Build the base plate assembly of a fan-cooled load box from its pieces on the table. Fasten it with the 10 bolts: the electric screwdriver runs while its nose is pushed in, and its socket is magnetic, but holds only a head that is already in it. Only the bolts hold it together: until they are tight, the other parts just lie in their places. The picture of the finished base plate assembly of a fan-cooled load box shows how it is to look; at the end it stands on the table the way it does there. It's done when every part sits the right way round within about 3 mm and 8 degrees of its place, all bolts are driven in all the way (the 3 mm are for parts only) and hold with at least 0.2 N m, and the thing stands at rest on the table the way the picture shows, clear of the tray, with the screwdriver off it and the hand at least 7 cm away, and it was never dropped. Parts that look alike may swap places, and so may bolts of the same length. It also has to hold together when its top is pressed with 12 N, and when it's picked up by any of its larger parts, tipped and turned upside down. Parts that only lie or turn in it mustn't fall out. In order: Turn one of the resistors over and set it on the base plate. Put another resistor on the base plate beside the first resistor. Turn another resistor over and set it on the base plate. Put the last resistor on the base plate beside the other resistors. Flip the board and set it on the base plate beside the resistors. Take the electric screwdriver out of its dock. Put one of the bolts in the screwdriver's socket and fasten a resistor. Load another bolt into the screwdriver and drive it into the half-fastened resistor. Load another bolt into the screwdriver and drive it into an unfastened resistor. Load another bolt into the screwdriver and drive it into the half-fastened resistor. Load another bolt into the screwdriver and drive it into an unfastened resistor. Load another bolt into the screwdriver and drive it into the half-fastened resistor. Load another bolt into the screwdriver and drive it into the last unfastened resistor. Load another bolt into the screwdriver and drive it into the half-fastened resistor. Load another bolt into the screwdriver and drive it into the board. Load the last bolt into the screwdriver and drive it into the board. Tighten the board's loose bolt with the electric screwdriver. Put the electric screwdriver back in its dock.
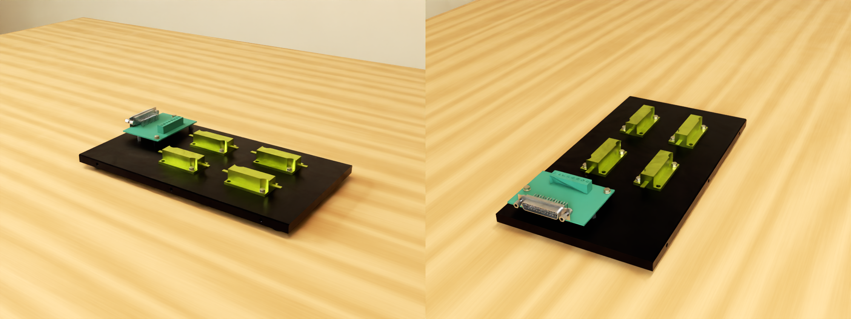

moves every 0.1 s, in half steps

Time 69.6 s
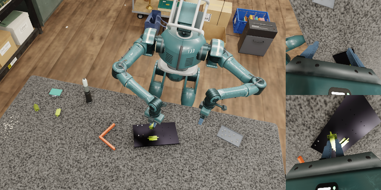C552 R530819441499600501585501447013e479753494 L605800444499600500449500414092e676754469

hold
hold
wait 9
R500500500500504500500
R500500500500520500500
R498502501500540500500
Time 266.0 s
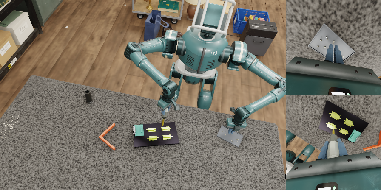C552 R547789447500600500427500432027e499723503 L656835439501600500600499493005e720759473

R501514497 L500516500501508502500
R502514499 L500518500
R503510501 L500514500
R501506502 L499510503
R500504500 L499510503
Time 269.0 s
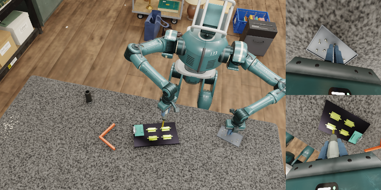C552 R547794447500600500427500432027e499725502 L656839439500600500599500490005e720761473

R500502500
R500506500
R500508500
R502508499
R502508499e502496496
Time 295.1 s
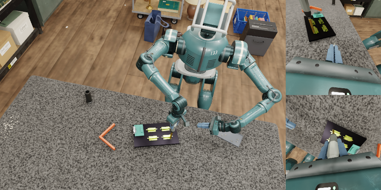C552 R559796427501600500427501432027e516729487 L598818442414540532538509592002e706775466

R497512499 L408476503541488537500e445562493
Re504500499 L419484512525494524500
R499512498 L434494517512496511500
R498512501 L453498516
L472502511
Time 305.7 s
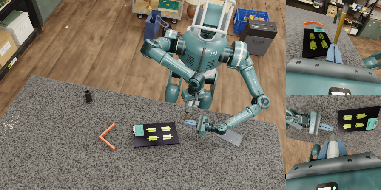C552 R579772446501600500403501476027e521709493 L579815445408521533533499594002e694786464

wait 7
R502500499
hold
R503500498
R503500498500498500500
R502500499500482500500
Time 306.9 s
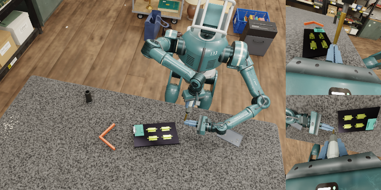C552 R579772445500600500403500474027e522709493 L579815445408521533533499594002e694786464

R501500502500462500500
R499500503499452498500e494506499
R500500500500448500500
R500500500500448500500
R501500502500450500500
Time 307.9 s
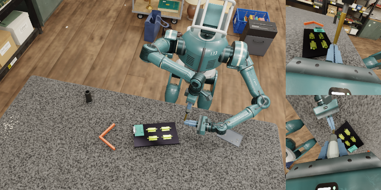C552 R579772445500600501463500407027e520715490 L579815445408521533533499594002e694786464

R501498502500450500500e496504498
R501500502500466500500
hold
R500500500502498499500
hold
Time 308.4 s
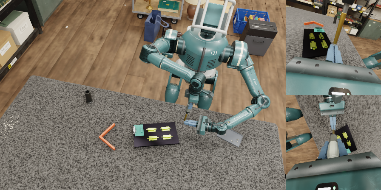C552 R579772445500600501483501401027e520716490 L579815445408521533533499594002e694786464

hold
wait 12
R502500499
R503502498
R501502497500516500500
R497502499499538498500
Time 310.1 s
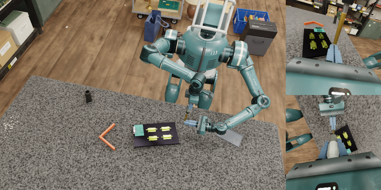C552 R580772445500600501478501402027e520716490 L579815445408521533533499594002e694786464

R496502501499550498500
R498502501498552501500
R500502500499552503500
R500500500501550502500
R500500500500550500500e507484507
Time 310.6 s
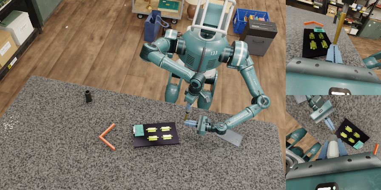C552 R579772445501600500440501420027e520714491 L579815445408521533533499594002e694786464

R500500500500550500500
R500500500500550500500
R500500500501552502500
R498502501501552502500
R498500501500550500500
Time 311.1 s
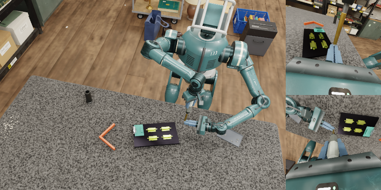C552 R579772445501600500408501461027e522710492 L579815445408521533533499594002e694786464

R498500501500534500500
hold
hold
hold
hold
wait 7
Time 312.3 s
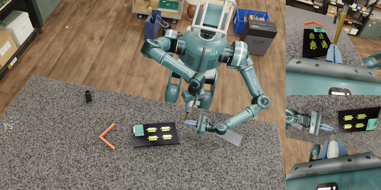C552 R579772445501600500403501475027e522709493 L579815445408521533533499594002e694786464

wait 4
R499500498
R498500497
R499502498500490500500
R501502502498474501500
R502502503498464501500
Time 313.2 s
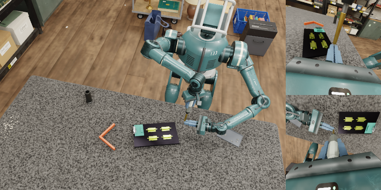C552 R579772445500600500407500463027e522710492 L579815445408521533533499594002e694786464

R502502503500462500500
R501502502500460500500
R501502502500460500500e501504497
R501500502503460501500
R501500502501460502500
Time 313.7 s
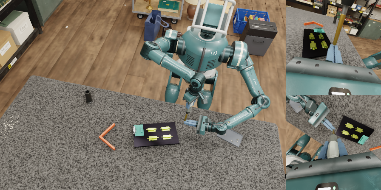C552 R579772445500600500427500432027e521712492 L579814445408521533533499594002e694786464

R500500500500472500500
R500500500502488499500
hold
hold
hold
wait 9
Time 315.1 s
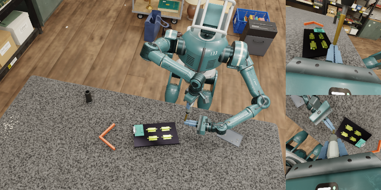C552 R580772445501600500433500426027e521713491 L579815445408521533533499594002e694786464

L500500500500500500514
L500500500500500500508
hold
hold
R500494500
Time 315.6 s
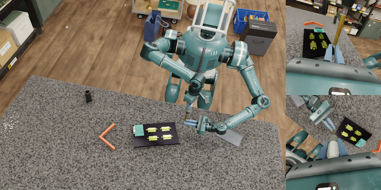C552 R580772445501600501433501426027e521713491 L579815445408521533533499594010e694786464

R500490500
R501482502
R501476502
R501474502
R500480500
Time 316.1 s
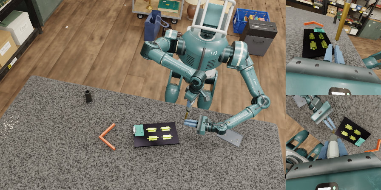C552 R580768446501600501433501426027e521711492 L579815445408521533533499594010e694786464

R500486500
hold
hold
hold
hold
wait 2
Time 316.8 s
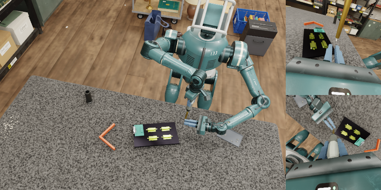C552 R580767446501600501433501426027e521711492 L579815445408521533533499594010e694786464

hold
hold
hold
hold
hold
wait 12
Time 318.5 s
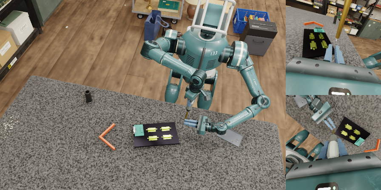C552 R580767446501600501433501426027e521711492 L579815445408521533533499594010e694786464

R492498496 L508500497
R480500492 L521502496
R458506484 L540502488507498493503
R439516476500502500500 L556502483521494481503
R427528469500506500500 L566504480536486467495
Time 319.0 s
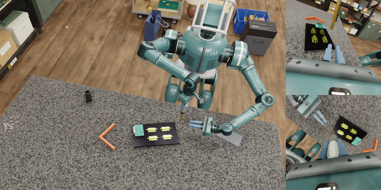C552 R571768442501600501433501426027e517713493 L587815443409524532531490595013e699783465

R425538466500508500500 L569510485552478452500
R426544465500508500500 L569514485563470442500e538420492
R427550462498508501500 L568514484566464440500
R434554469498506501500 L570514483563456439500
R451552480500506500500 L568514484560452442500
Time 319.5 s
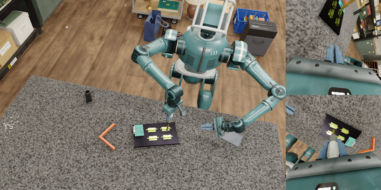C552 R551783432501600500427501431027e509722494 L608819438421555527478434571005e709763464

R471542488 L567510485556446444500
R488530493 L568512484554442443500e509430499
R499516498 L572512482549438444500
L574512482546434446500
R501502502 L574514482541428446500
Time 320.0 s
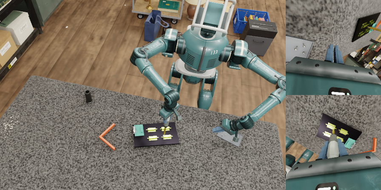C552 R548789431501600500427501432027e507725493 L627822433443580519420441508005e712746464

L572510482535424448500e507470507
L570508483530422451500e510486512
Re504498502 L572508479526418452500e509490511
L574508478520416454500e508494509
L573510481514414455500e510500508
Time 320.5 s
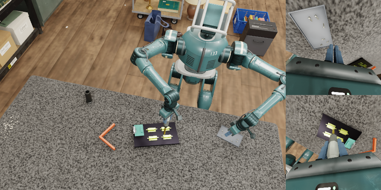C552 R548789431501600500427501432027e508725494 L645824429469595509421480442005e714741467

L571514484509414458500
L567510482504414462500e504498502
L559518485498426468500e503510501
L546530489497446478500
L526536495498468487500
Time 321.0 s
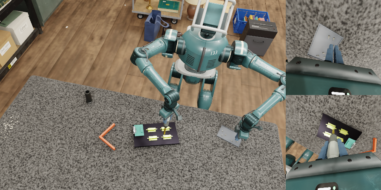C552 R548789431501600500427501432027e508724493 L662830425498600500477500403005e716743468

L509532499498486494500
L503522501
L500510500
L500502500
hold
hold
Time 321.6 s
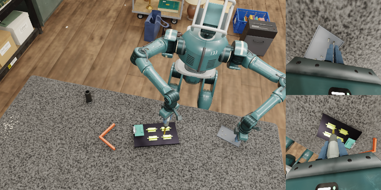C552 R548789431501600500427501432027e508724493 L663834425500600499480499402005e714745466

hold
hold
hold
hold
hold
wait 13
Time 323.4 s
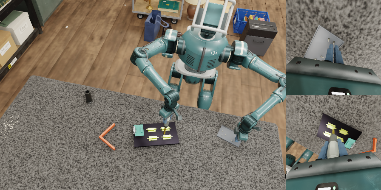C552 R548789431501600500427501432027e508724493 L663834425500600499480499402005e714744466

hold
hold
hold
R501502502 L500508500501502502500
R499510503 L498516501501506502500
R498514501 L498520501
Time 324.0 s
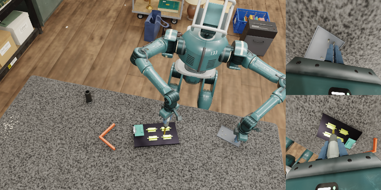C552 R548790432501600500427501432027e507725493 L662836425499600500478500403005e714745466

R498512501 L500518500
R500510500 L502514499
R503508501 L500512500
R502506499 L500508500
R500502500 L500504500
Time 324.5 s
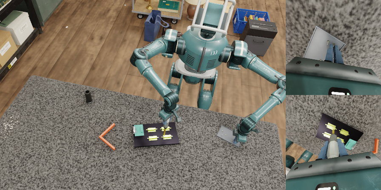C552 R548793432501600500427501432027e507726493 L663839425499600500477499403005e713747465

L500506500
R500500500
hold
hold
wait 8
L500506500501500502497
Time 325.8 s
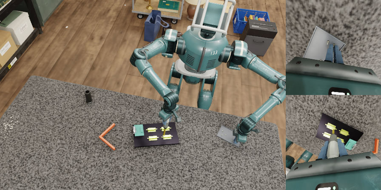C552 R548793432501600500427501432027e507726493 L663839425499600500477500403005e713747465

R500502500
R499508498
R501510497
R501510497501500502500
R500510500 L501506502500500500504
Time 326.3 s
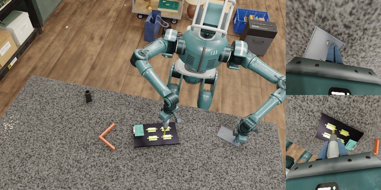C552 R548795431501600500427501432027e507727492 L662839425499600500477500403002e713747465

R500512500
R497512499
hold
hold
R500510500
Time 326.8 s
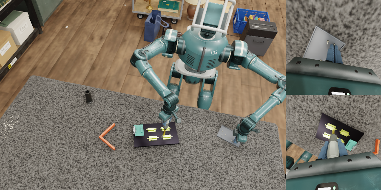C552 R548795431501600500427501432027e507727492 L662839424499600499477499403002e713747465

hold
R498510501
hold
L501502502
L499490503
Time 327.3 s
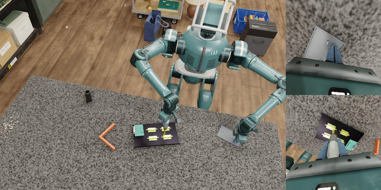C552 R548796431501600500427501432027e507727493 L663839425499600500477500403002e713747465

L497474502501504502500
R500510500 L485460503502518506500
L472458509503536515500
L451466513502560525500
R498510501 L436478516501578535500
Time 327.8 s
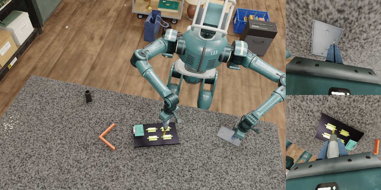C552 R548796431500600500427500432027e508728492 L657830427489599503453497412002e716745468

R498512501 L430482517496586541500
L429482513490588543500e500514500
R498510501 L427484512482586545500
L424486512479584548500
L423488514472582549500
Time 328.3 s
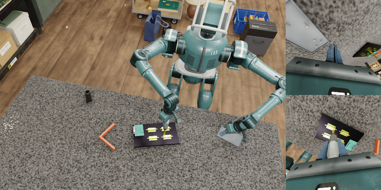C552 R548796431500600500427500432027e507728492 L635825431454587515412457480002e715750467

L424486516467580552500
L427486517461576554500
L432484516455570556500
L432484516451566556500
R498510501 L430484517447562558500
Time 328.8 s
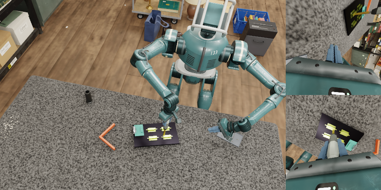C552 R548796431500600500427500432027e507728492 L616821435428565525454429554002e712762466

R498512501 L430484517444556561500
L432482516440550561500
L433480518435546562500e475558502
L431480519434540563500
L429482520434532560500
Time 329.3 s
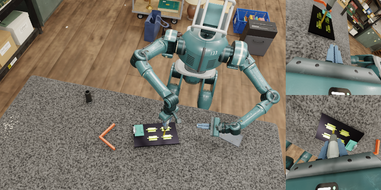C552 R548796431500600500427500432027e507728492 L597816440411534531520467592002e706778467

L429484520441524553500
L429492520459516536500
L434498520478508521500
L446500516489502509500
L463502510
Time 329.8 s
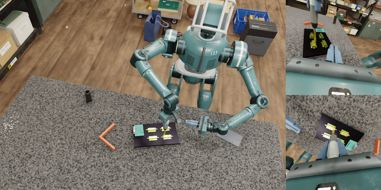C552 R548796431500600500427500432027e507728492 L582814445408521533533499594002e695790467

L482500505
hold
hold
hold
hold
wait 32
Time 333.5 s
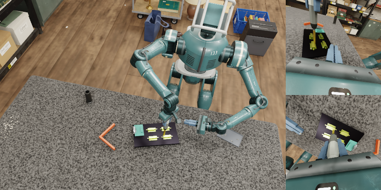C552 R548796431500600500427500432027e507728492 L579814445408521533533499594002e693790467

R498504501
R498494501
R498476501
R501450502
R511422505
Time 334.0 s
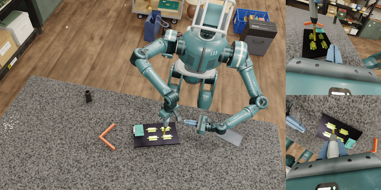C552 R548789432500600500427500432027e507726493 L579814445408521533533499594002e693791467

R524412511
R540412517
R558418526500502500500e526452507
R575432534500506500500
R587456538500512500500 L500500500
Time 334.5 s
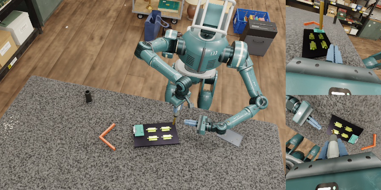C552 R563768438500600500424500435027e513715495 L579814445408521533533499594002e693791467

R589478537500516500500
R581494535500518500500
R565504529502516499500
R538512518
R515512509500504500500
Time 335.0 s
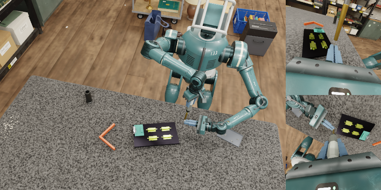C552 R579769446500600501417500444027e521710492 L579814445408521533533499594002e693791467

hold
R500500500
hold
hold
R500500500
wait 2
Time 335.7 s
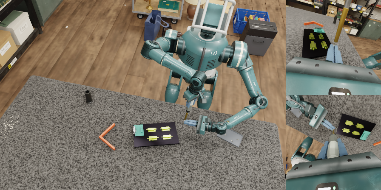C552 R580770446500600500417500445027e522711492 L579814445408521533533499594002e693791467

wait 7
R500502500
R501508497
R501512497
R499508498
R500504500
